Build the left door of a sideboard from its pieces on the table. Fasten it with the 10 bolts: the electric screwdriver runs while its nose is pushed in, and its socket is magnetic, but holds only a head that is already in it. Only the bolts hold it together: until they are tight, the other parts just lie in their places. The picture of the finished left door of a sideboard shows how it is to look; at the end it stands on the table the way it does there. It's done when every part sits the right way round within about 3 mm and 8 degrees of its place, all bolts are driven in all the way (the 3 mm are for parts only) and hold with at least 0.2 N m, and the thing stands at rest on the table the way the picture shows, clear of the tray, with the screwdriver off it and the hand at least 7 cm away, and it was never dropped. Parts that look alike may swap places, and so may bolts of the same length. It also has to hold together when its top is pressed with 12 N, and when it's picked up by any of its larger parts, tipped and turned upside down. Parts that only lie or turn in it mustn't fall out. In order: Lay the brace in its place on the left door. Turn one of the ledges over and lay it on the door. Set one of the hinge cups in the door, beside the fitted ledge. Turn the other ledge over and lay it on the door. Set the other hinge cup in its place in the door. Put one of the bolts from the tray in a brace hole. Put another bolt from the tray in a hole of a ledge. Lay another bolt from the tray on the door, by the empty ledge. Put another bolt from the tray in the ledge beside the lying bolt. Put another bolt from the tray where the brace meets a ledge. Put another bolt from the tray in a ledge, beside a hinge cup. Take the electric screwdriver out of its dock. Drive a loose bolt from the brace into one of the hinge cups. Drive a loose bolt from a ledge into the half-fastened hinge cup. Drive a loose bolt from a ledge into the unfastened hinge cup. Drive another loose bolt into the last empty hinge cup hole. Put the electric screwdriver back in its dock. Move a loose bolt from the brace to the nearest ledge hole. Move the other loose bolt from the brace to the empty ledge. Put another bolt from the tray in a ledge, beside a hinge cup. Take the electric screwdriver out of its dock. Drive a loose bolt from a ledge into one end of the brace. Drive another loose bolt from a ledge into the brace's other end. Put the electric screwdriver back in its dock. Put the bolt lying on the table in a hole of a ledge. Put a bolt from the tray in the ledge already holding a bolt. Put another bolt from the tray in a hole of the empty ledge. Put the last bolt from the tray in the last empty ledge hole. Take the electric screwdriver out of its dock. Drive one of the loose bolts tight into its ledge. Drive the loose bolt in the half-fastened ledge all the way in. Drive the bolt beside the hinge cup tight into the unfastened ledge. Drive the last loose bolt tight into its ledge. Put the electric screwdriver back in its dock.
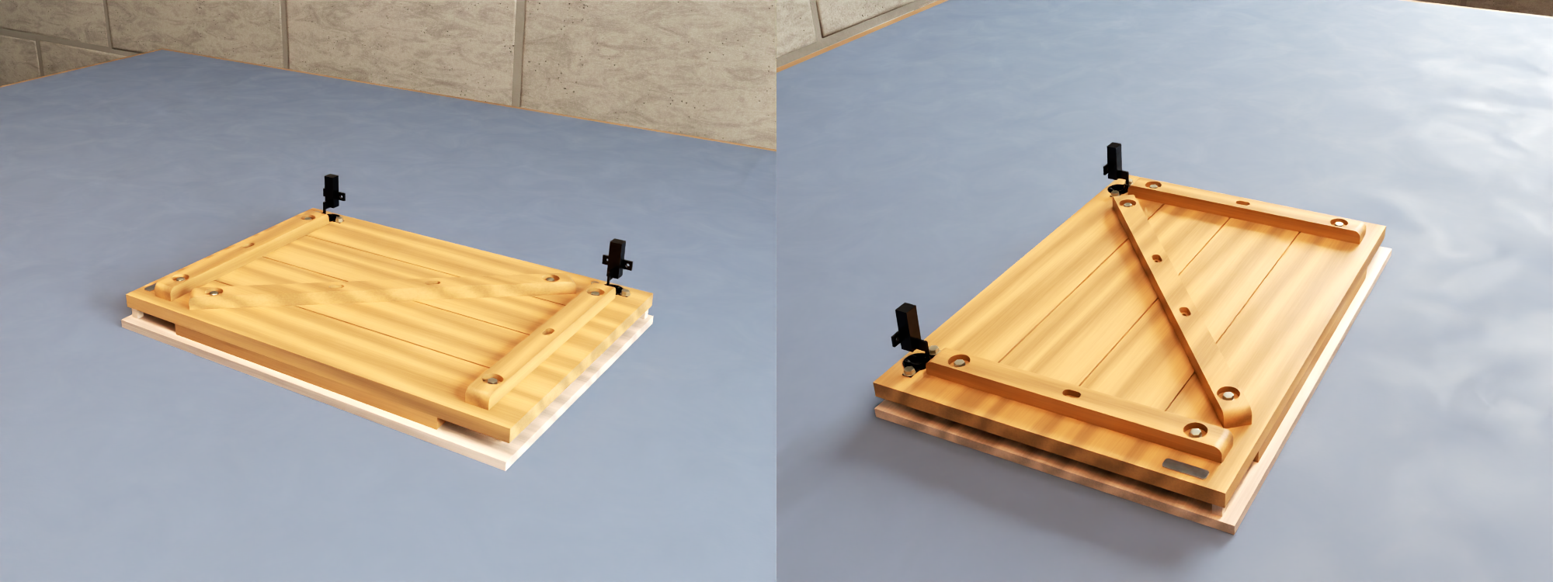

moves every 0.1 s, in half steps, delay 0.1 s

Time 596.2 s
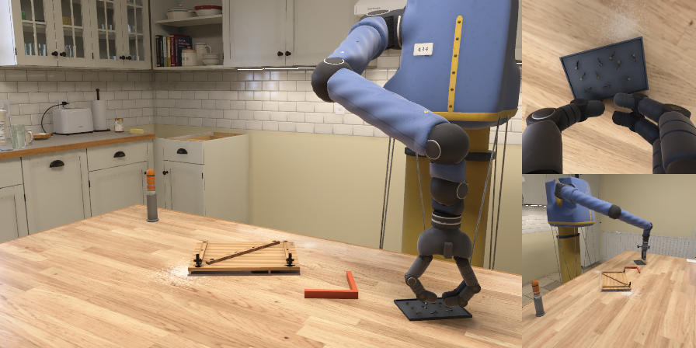C511 R600618495500600501598500480011t500482659i515516660m485516660e552494583

hold
hold
hold
hold
hold
R503498501
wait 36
R504500503
R504506507500498500500
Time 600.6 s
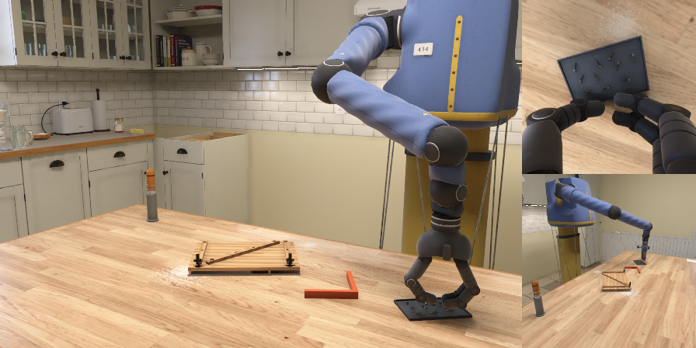C511 R600618495500600501598500478011t500482659i515516660m485516660e552494584

R504514513
R503518516498496501500
R503518516
R503516510
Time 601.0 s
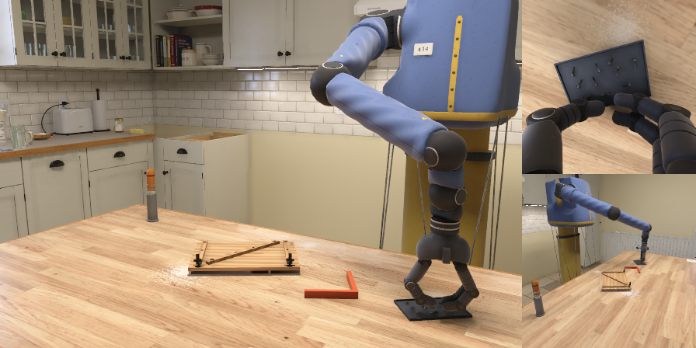C511 R601621497500600500598500480011t500482659i515516660m485516660e551496585

R503512505
R504506503
hold
hold
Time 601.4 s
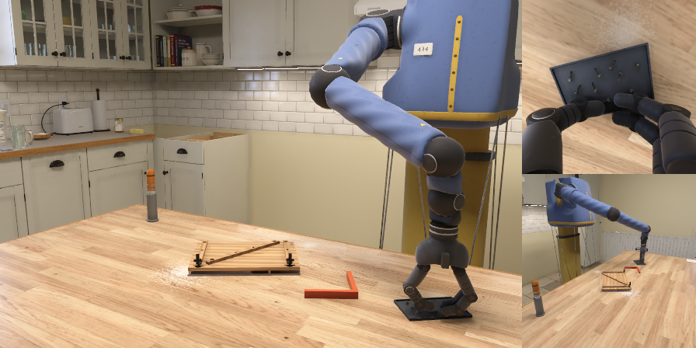C511 R601624499500600500598500481011t500482659i515516660m485516660e551498586

R501498502
hold
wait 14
R503500501
hold
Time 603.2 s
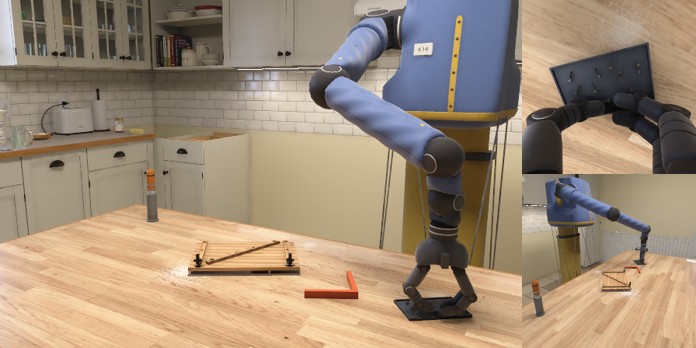C511 R601624499500600500598500481011t500482659i515516660m485516660e550498586

R503502501
R501502502
R502502504
R503498501
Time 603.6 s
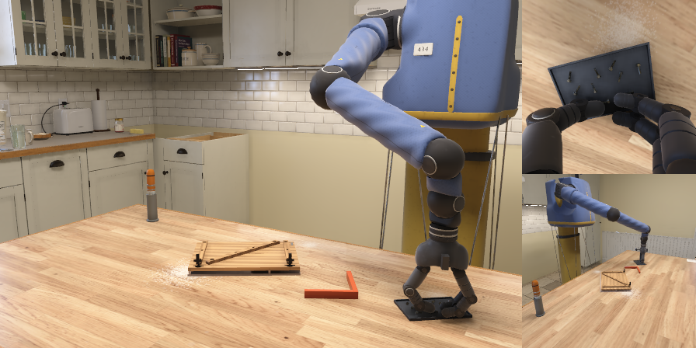C511 R601625499500600500598500481011t500482659i515516660m485516660e551498586

hold
Rm500501501
hold
hold
hold
Rm500501501
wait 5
Rm500502501
hold
hold
Rm500502502
hold
